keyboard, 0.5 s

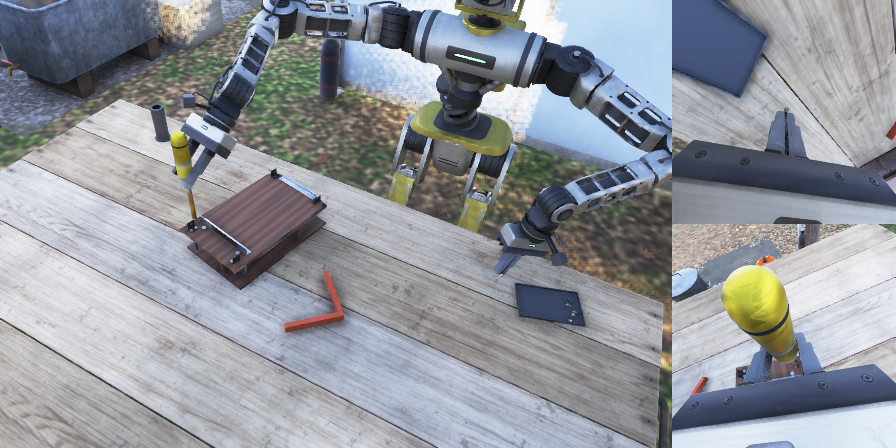R -284 682 831, -50 64 -59, -76 0 65, 33. L 431 854 749, -27 96 -2, -95 -27 -16, 2. Base. Camera 921, 4 70 71, 100 -6 0

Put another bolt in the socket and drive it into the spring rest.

R> d82 r23 s10 k2 q9 l6 x10 L> a72 r23 w19 k15 e33 j10 x2
